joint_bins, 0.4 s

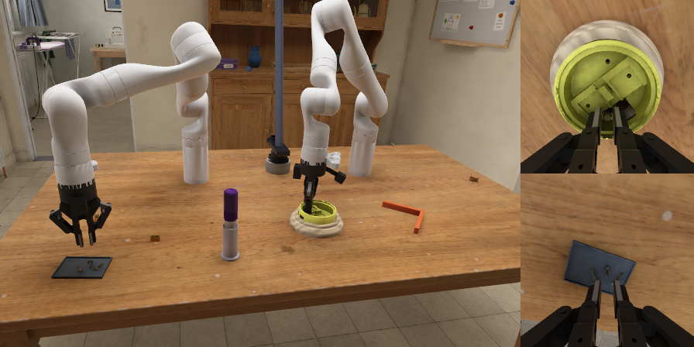R joints 1 59 62 81 -53 72 -103, 548 -605 86, 0 0 -100, -19 98 0, 15. L joints 61 43 28 96 -26 47 -86, 417 -10 64, 0 0 -100, 91 -42 0, 14. Camera 1357 -371 578, -90 20 -39, 20 98 4

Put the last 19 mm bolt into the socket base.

128 128 128 128 128 128 128 45 130 121 132 125 133 138 124 42
